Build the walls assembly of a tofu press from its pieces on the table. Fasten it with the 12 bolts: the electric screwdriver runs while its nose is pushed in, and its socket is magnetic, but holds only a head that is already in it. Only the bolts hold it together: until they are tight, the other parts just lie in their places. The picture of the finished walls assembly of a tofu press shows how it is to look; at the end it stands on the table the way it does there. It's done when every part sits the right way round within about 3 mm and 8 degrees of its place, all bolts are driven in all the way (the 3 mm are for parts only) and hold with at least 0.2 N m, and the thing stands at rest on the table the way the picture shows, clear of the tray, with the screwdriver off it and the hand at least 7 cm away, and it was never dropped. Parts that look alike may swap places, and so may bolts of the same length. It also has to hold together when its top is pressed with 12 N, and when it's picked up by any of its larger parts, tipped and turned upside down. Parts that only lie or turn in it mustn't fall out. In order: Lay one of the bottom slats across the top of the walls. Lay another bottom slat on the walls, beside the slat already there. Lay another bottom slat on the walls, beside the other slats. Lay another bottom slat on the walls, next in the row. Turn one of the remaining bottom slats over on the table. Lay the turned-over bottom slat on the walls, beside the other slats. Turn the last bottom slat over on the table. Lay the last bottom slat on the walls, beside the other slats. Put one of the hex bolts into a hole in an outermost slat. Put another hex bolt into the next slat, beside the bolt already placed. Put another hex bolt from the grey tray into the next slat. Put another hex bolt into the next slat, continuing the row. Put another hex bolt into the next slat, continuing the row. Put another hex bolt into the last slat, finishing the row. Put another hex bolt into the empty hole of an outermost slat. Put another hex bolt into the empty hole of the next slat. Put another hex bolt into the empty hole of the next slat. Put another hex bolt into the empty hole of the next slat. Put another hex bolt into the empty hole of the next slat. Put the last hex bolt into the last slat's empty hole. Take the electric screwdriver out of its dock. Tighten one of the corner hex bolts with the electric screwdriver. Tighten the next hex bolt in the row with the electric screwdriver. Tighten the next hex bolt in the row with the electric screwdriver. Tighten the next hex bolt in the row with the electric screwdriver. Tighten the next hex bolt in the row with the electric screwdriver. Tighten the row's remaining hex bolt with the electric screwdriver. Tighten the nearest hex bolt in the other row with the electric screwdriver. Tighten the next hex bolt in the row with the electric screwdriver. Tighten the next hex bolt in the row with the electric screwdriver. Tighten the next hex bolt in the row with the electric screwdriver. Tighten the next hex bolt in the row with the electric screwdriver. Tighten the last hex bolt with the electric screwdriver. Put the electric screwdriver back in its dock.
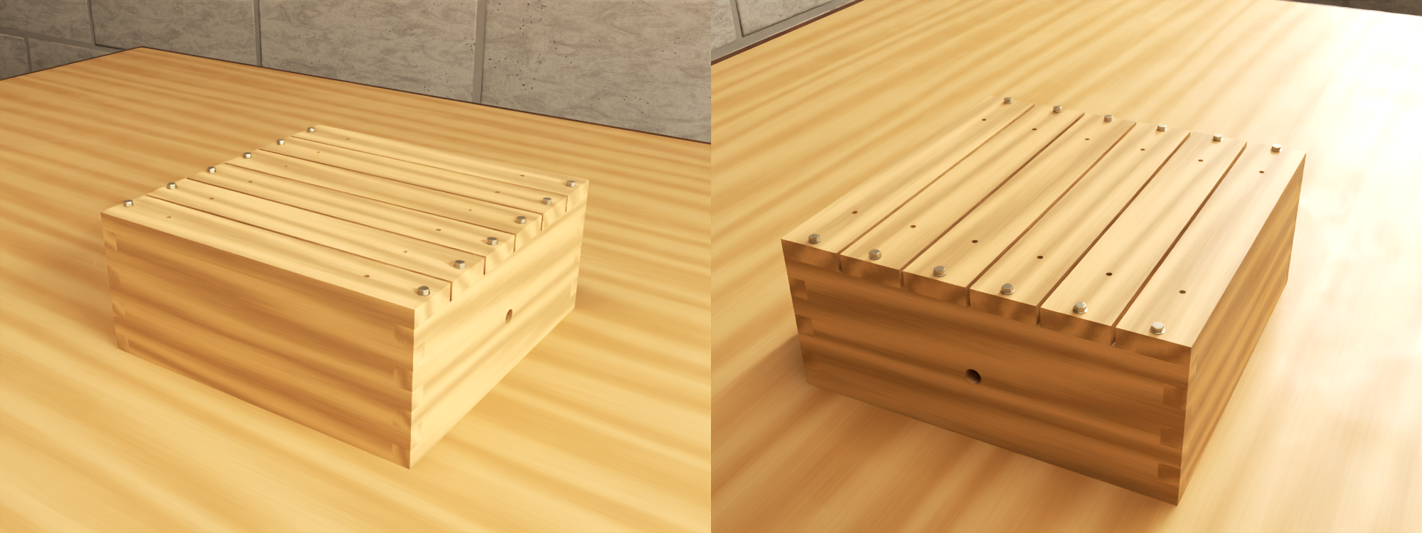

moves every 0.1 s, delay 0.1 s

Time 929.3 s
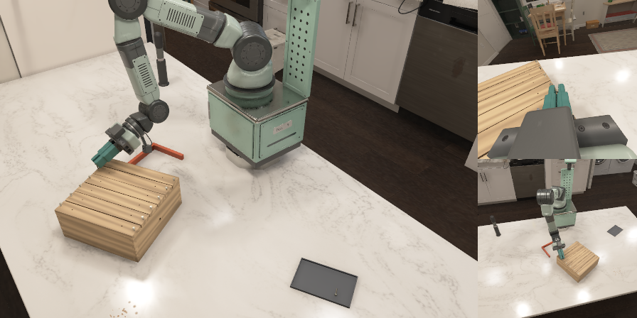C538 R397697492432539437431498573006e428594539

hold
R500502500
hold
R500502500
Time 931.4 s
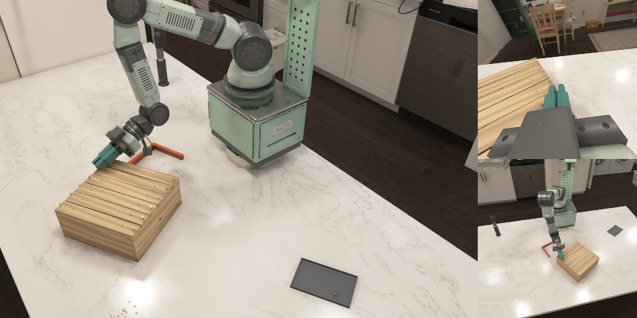C538 R397700492432539438431498573006e427596537

R500500500500500500506
hold
hold
hold
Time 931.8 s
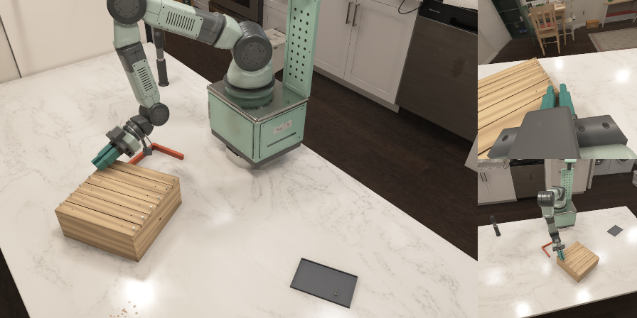C538 R397700492432539438431498573012e427596537

hold
hold
hold
hold
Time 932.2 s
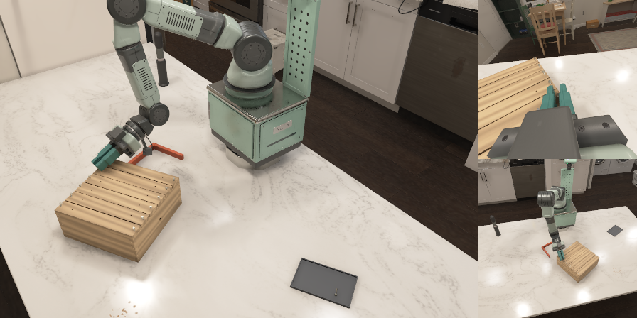C538 R397700492432539438431498573012e427596537

hold
hold
hold
hold
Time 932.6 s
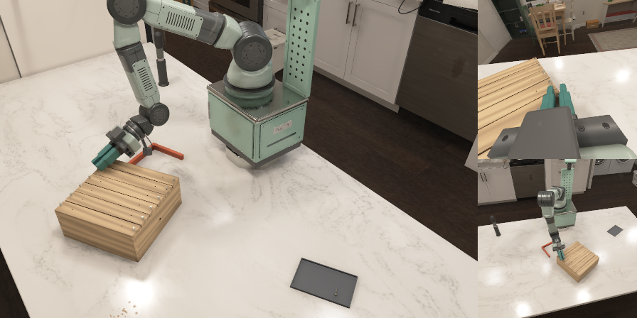C538 R397700492432539438431498573012e427596537

hold
hold
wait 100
R500497500
R501490499
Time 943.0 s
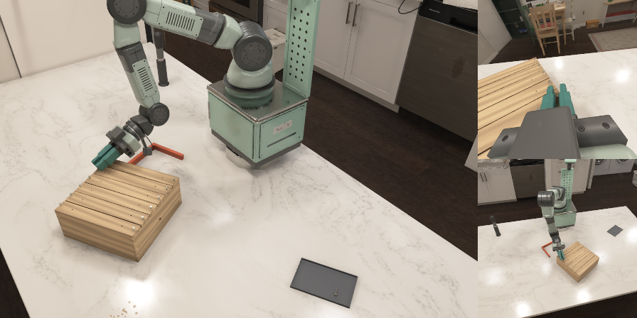C538 R397700492432539438431498573012e427596537

R503485493500498499500
R507483481501496495500
R512485467502494492500
R517491455502493489500
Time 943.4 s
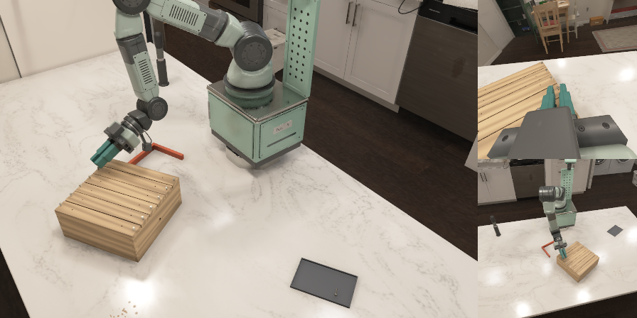C538 R400693484438544434428501569012e433586534

R521497451503492487500
R525498449504491487500
R527499453505492488500
R531500452506492488500
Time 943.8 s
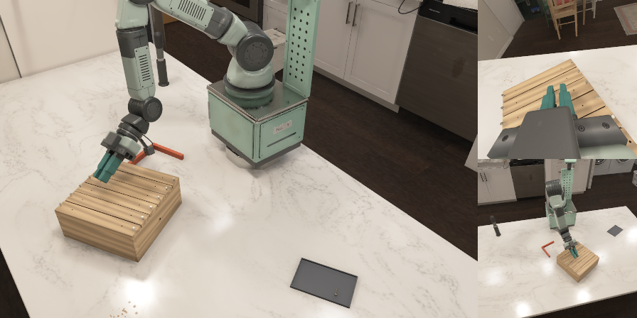C538 R410692463456557431421512560012e440580526

R534500455506492488500
R536500458507493489500
R537501461507493490500
R538502460508493490500
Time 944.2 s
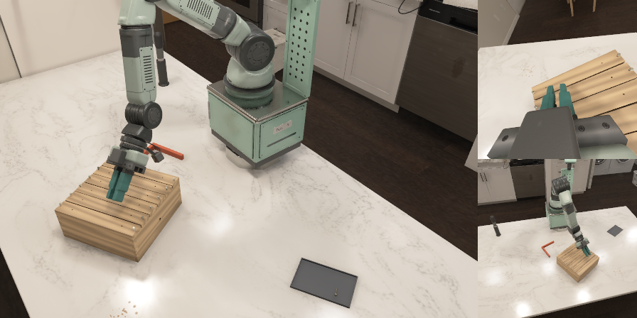C538 R422692447471568433418519554012e445577519

R539503462508493490500
R542502463508494491500
R544502466509494492500
R547500466509494493500
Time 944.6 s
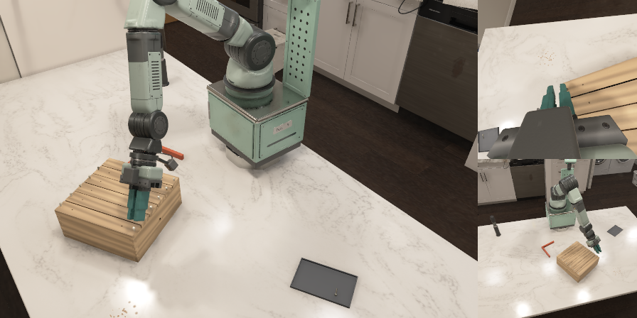C538 R440693430488578439416525549012e451577509

R546500469509495494500
R549500470510494494500
R548502473510495495500
R549503475510495496500
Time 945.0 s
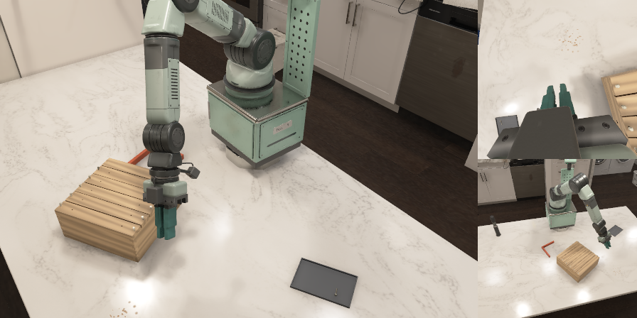C538 R459693417500587450415526545012e463577496

R551503477510495496500
R552502481510496496500
R553501484510496497500
R555502485510495498500
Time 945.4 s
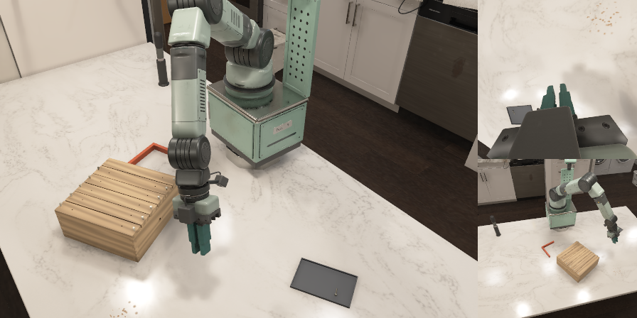C538 R482694407509593464414525544012e477580485

R552504486510495499500
R554504488510496500500
R554503490509496500500
R554503492509496500500
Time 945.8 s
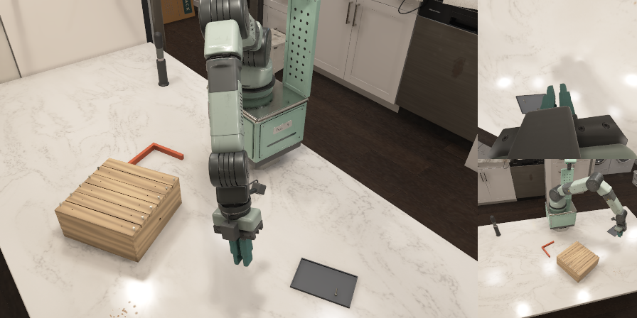C538 R507696401512597481411519541012e497586474

R554503493510496501500
R551504496509496502500
R553507499509496502500
R552510501509496503500
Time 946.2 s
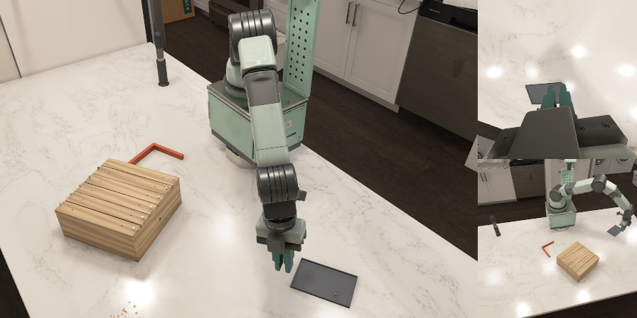C538 R530698398511599495408512537012e512595468

R551512503509497503500
R551515505508497504500
R545521506507497504500
R535534505505497502500
